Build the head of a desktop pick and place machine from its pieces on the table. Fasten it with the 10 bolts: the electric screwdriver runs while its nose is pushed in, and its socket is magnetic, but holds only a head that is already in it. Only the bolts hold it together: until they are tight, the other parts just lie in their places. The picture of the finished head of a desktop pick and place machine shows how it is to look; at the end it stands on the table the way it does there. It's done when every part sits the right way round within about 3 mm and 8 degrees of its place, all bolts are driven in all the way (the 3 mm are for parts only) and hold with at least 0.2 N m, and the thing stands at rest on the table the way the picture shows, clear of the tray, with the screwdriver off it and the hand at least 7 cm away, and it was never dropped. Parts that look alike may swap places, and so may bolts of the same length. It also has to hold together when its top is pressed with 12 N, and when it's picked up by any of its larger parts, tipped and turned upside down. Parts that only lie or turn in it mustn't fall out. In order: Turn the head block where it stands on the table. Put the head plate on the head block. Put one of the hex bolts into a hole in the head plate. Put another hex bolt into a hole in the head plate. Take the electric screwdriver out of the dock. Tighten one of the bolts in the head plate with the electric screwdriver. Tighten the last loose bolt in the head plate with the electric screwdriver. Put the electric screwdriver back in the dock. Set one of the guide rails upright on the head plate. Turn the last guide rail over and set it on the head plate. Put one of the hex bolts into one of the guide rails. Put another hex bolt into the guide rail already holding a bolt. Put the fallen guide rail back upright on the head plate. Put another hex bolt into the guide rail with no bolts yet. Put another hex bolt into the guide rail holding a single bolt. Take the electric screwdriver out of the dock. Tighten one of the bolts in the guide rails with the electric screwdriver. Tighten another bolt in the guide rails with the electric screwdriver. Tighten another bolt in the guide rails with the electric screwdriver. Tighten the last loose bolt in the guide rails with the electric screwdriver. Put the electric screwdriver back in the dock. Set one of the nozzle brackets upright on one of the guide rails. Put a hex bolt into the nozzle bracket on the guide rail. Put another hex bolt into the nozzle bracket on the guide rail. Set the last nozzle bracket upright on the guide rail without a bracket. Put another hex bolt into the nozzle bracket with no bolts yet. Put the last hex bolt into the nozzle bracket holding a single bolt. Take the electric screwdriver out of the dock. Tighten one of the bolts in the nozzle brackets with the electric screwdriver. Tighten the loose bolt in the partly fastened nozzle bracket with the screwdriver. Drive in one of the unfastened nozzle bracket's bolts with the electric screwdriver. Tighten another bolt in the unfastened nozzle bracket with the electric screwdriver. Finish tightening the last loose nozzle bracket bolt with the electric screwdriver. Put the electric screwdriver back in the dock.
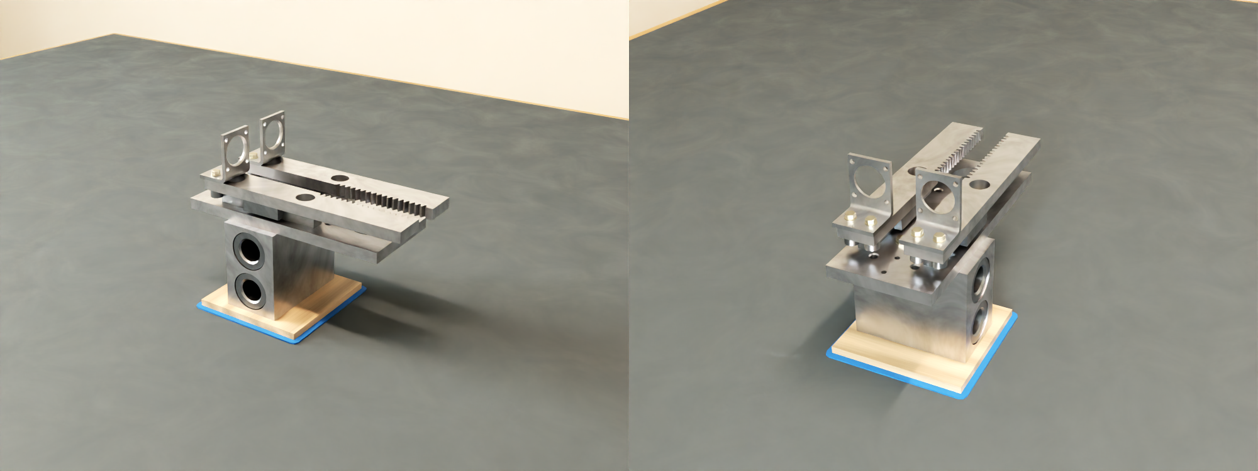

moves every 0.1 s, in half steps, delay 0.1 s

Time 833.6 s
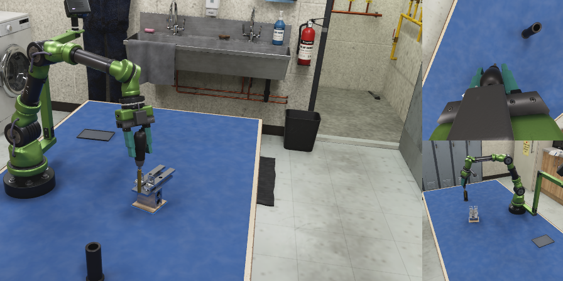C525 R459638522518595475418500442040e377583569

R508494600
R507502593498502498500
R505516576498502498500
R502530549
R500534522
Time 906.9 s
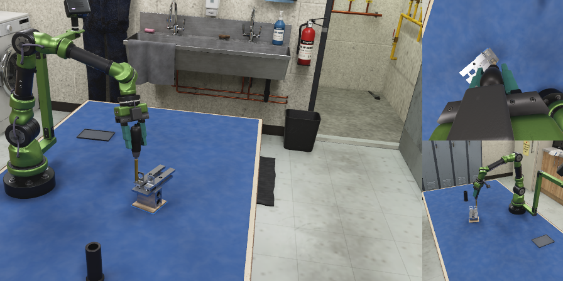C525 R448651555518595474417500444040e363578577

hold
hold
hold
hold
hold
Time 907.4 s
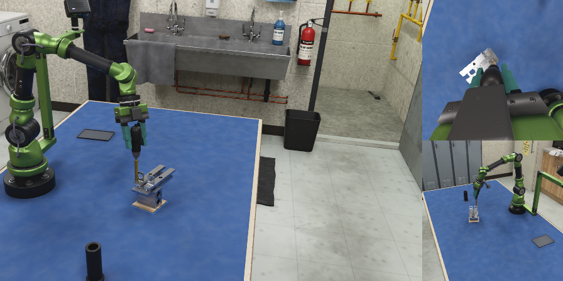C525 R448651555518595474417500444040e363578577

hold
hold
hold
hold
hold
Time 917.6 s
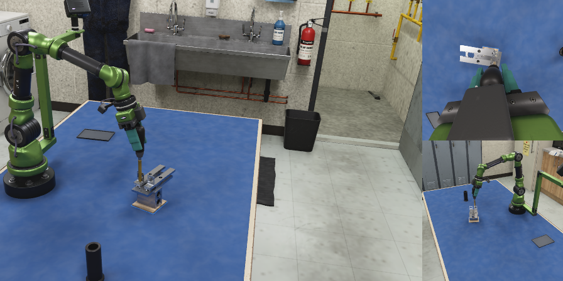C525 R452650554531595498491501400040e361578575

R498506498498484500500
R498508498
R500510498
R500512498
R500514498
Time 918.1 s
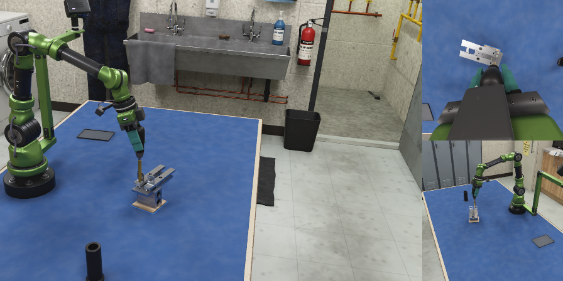C525 R452651554531595501501501400040e361578575

R500516500
R500514500
R498512502
hold
R498512500
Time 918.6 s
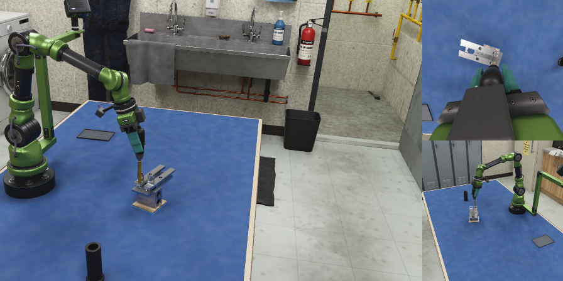C525 R452652554531595500501500400040e362578575

hold
R500512500
hold
hold
hold
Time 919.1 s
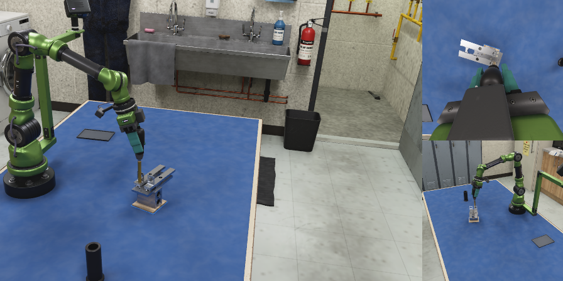C525 R452652554531595500501500400040e362578575

hold
hold
hold
hold
R498512500
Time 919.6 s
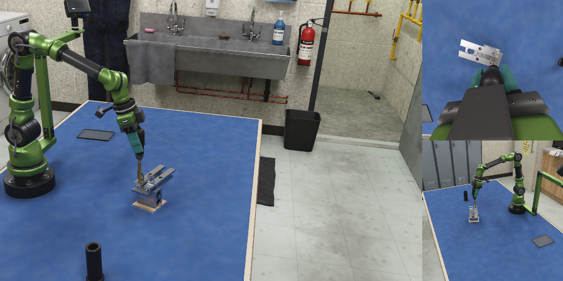C525 R452652554531595500501500400040e362578575

hold
hold
hold
hold
R498512500
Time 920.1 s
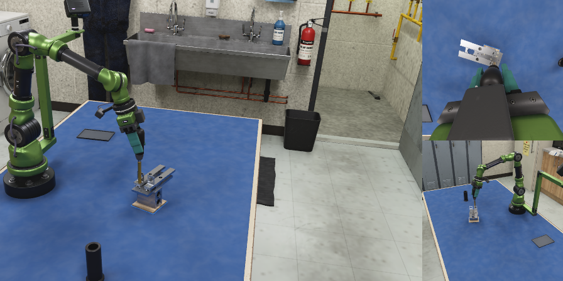C525 R452653554531595500501500400040e361578575

hold
hold
hold
hold
hold
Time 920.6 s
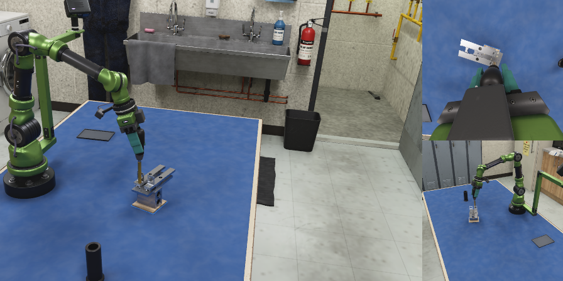C525 R452653554531595501501500400040e362578575

hold
hold
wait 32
R498508500
R498498500
R498486502
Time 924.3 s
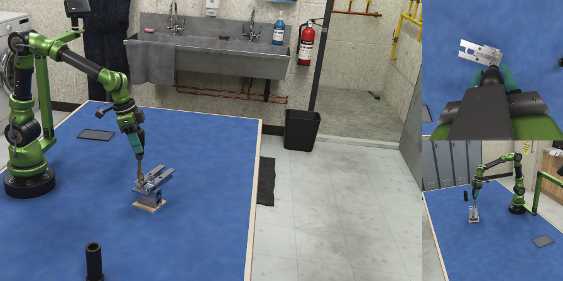C525 R452652554531595500501500400040e361578575

R500474500
R501452496502502502500
R502438479502506500500
R504438458500512500500
R510458429502524500500
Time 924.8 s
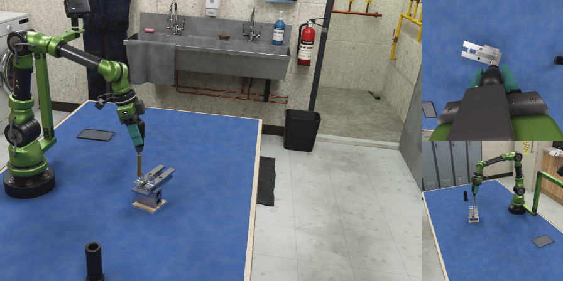C525 R452643552531595500499501400040e361578575

R513482405502532500500
R510492396502532500500
R503494395500532500500
R495498395500532498500
R489504396500532498500
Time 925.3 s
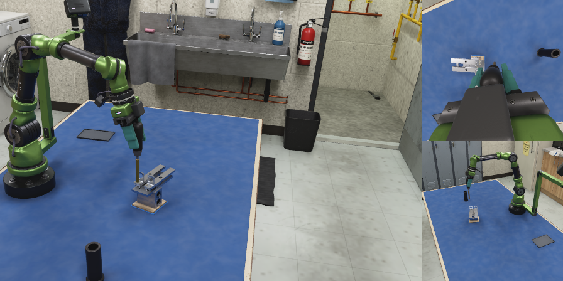C525 R454637528529595494472502404040e369580569

R483504395500532500500
R475504397500532500500
R471504398500532500500
R467506398498530500500
R465508399498530500500
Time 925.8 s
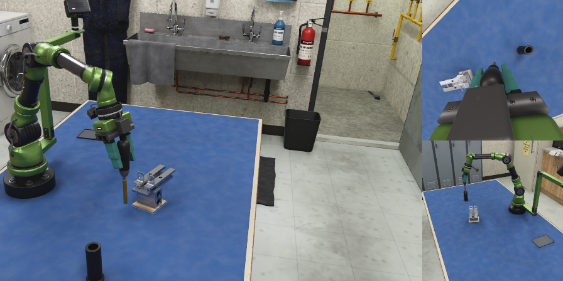C525 R449639499527595486445503417040e377584561

R464508401498530500500
R459508406498528500500
R459512419498526500500
R467518439498520500500
R480520461498512500500
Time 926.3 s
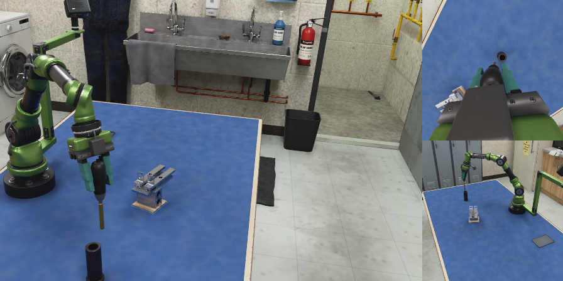C525 R438642474521595479425502434040e382590550

R490516480
R496510493
hold
R500502502
hold
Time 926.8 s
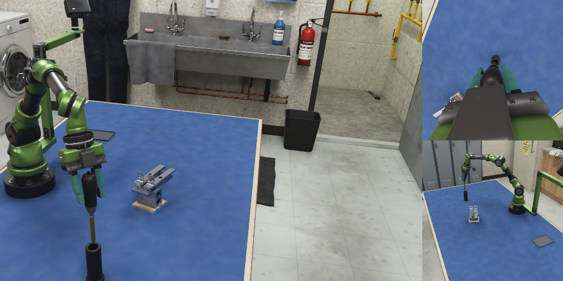C525 R435646468520595477421501438040e382591547

R500498500
hold
hold
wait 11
R500504500
R500516498498502500500
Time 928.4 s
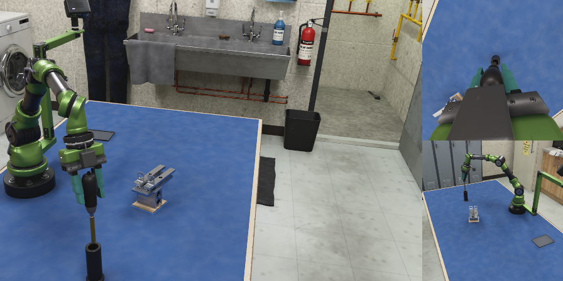C525 R435646468520595477421501438040e382591547

R500532498
R500546500
R502554500e497502495
R500554498
R498554498
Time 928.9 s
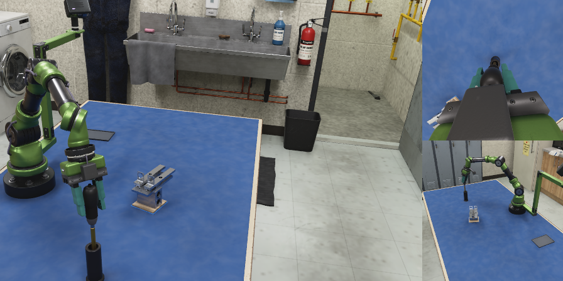C525 R436656468519595476421500439040e383592547

R496554501
R496550501
R498542500
R500532500
R498520502
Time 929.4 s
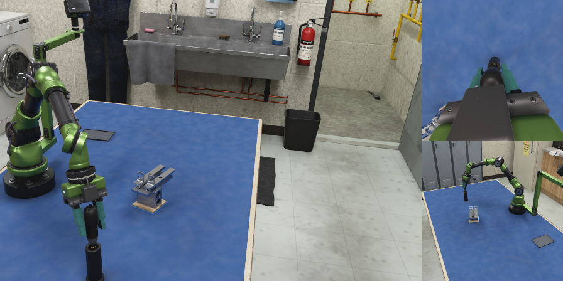C525 R435671467519595476421500439040e384594544

R498512502
R500508500
R500512500
R500514500
R500514500
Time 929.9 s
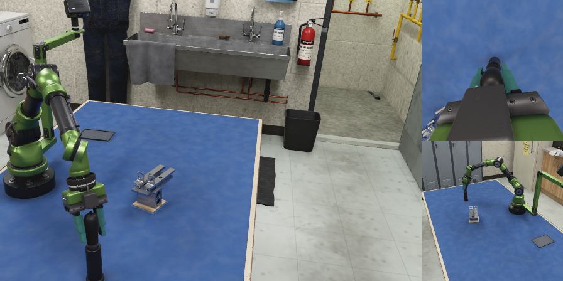C525 R435675468519595476421501439040e385594544

R500512500
R502514500
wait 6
R502512500
R500500498
R500488498
R500486498
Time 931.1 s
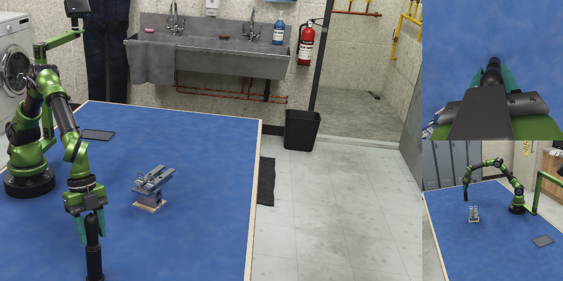C525 R435675468519595476421501439040e385594544

hold
R502500500
R504504501
R503504504
R501502504
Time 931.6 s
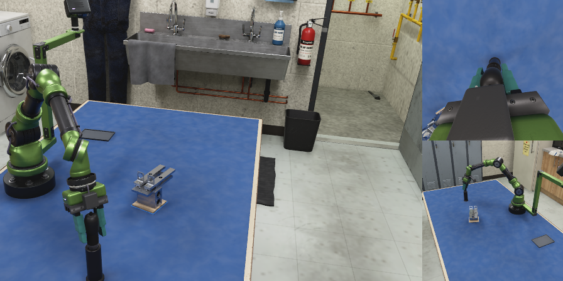C525 R435674468519595476421500439040e385594544

R498502502500498498500
hold
R498500500
R498498500
R498498498
hold
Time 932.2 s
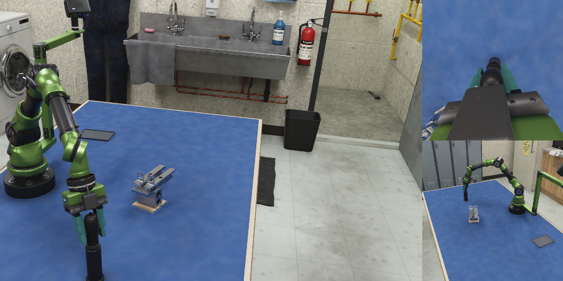C525 R435675468520595476421501438040e384594544

R499498496
R501500496
R502500498
R502500500
R502502500
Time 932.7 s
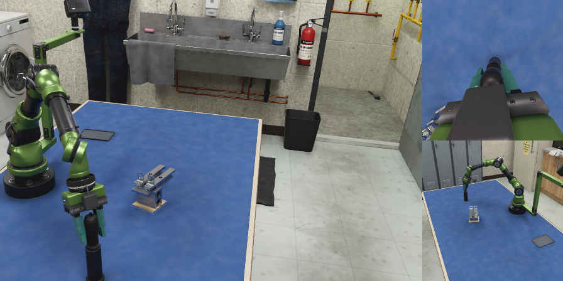C525 R435675468520595476421501438040e385594544

hold
R502504500
R500508500
R500510500
R500512500
hold
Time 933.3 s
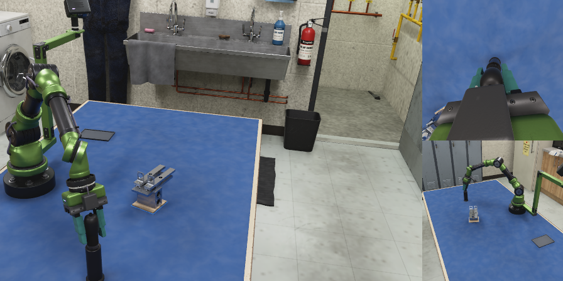C525 R435675468520595476421501438040e385594544

R500514500
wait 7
R502504500
R502490498
R502486498
hold
R502498500
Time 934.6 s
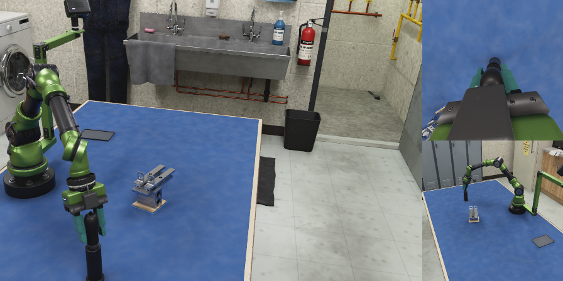C525 R435674467520595476421501438040e384594544

R504502501
R505504503
hold
R501502504
R499502504
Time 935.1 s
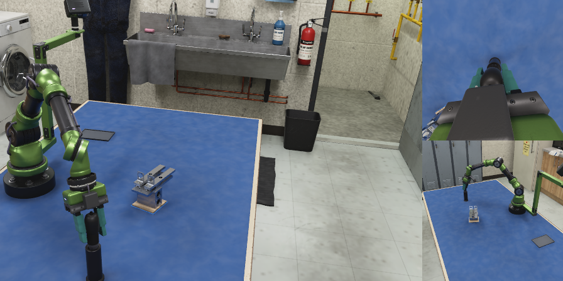C525 R435674468519595476421500439040e385594544

R496502503
R496502501
R498500498
R497500496
R499500494
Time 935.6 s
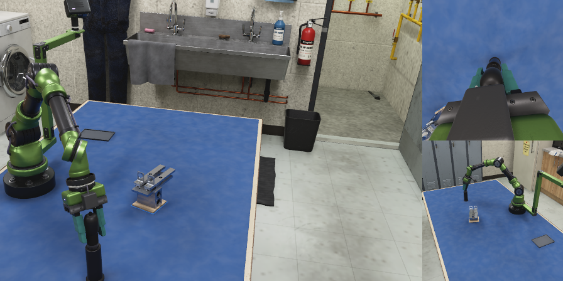C525 R435675468520595476421501438040e384594544

R501498494
R503498495
R503498495
R505500497
R506500499
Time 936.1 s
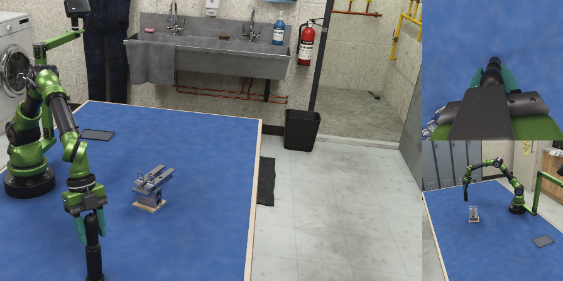C525 R435675468519595477421501439040e385595543

R502502500
R500506500
R500508500
R502508498
R502510498
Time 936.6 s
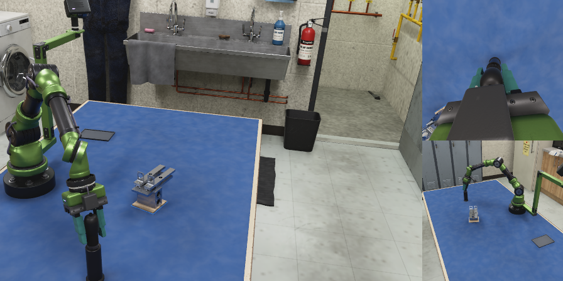C525 R435675468520595476421501438040e385594544

R502512498
R502514498
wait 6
R502506498
R502494500
R502488500
R502486500
R502496502
R508502500
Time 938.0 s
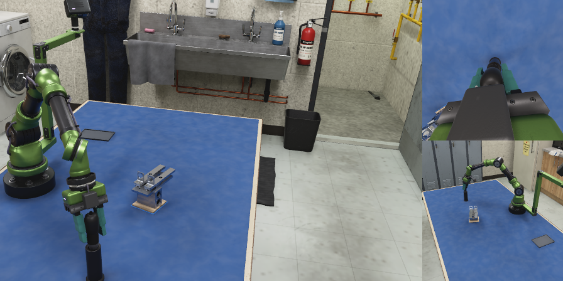C525 R435674468520595476421501438040e384594544

R508504500
R507504505
R504504507
R500504508
R497504507
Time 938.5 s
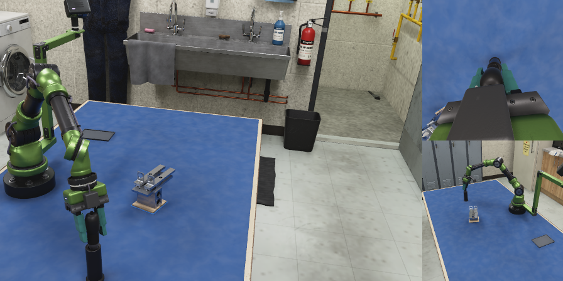C525 R435674468519595475421500439040e385594544

R495504503
R494502499
R493502497
R495502495
R498504492
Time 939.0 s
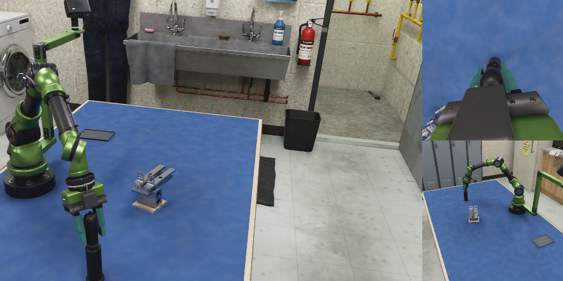C525 R435674468521595476421501438040e384594544

R503502493
R505500495
R505500497
R508502498
R506504501
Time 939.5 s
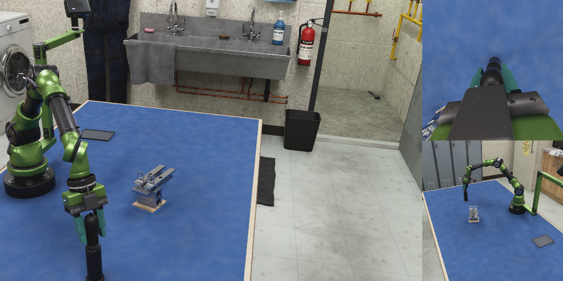C525 R435675468519595477421501439040e385595543

R500508502
R500510500
R500510500500500498500
R502512500
R500514500
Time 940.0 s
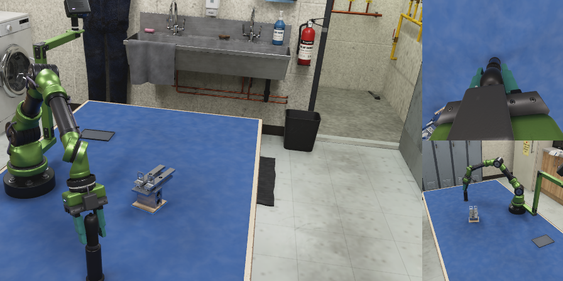C525 R435675468520595476421501439040e385594544

R500516500
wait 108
R500512498
R500510498
R500506500
R500500500
R500498500
R500498500500500500522
hold
hold
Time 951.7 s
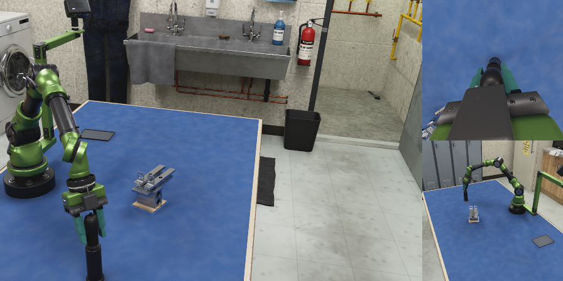C525 R435675468520595476421501439040e384594544

hold
hold
hold
R498498502
R497488505
R495474507
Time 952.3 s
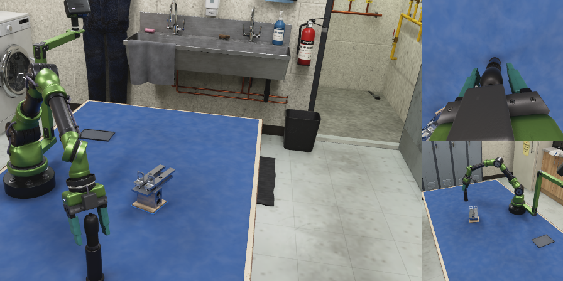C525 R435674468520595476421501439062e384594545

R494458509
R490446512
R487432515
R485428517
R487440517
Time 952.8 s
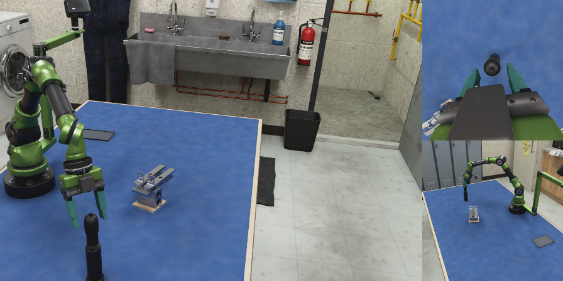C525 R432660471520595475421501439062e379588550

R490458512
R493476507
R496490503
R500498502
hold
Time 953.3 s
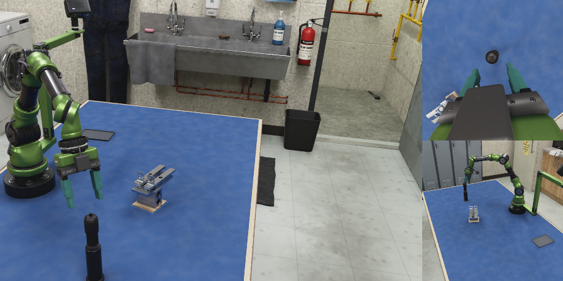C525 R430652474520595476421501439062e377586552

hold
hold
hold
hold
hold
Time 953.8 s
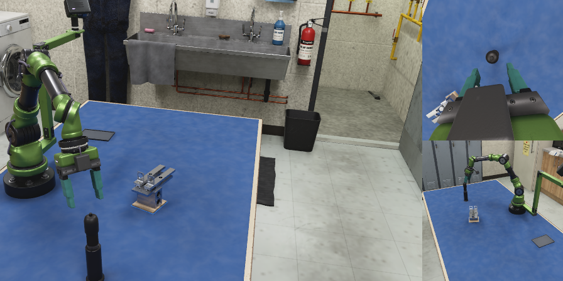C525 R430652474520595476421501439062e377586552

hold
hold
hold
hold
hold
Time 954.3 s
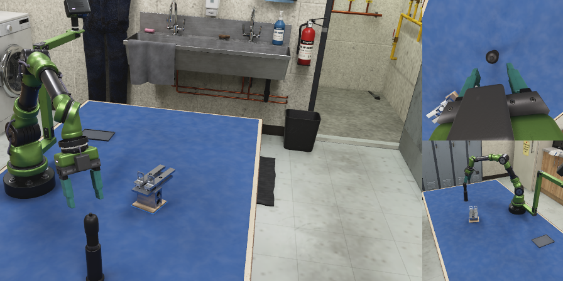C525 R430652474520595476421501439062e377586552

done
